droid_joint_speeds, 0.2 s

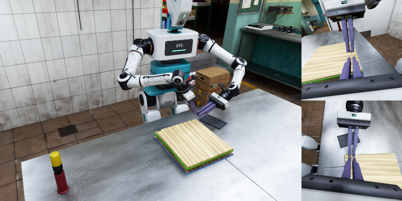R joints 61 36 -60 98 83 -79 -32, 483 -59 891, 4 48 -88, 100 -8 0, 6. L joints 60 38 -82 86 -49 40 -78, 483 -22 861, 2 -90 -44, -100 -2 0, 8. Torso joints 348. Base. Camera 1407 -735 1555, -81 35 -47, 39 92 2

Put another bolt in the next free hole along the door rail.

[-0.12, 0.19, -0.13, 0.49, -0.55, 0.23, 1.25, 0.96, 0.11, 0.06, -0.12, 0.02, 0.03, 0.01, 0.43, 0.91, 0.002, 0.000, 0.000, 0.00]
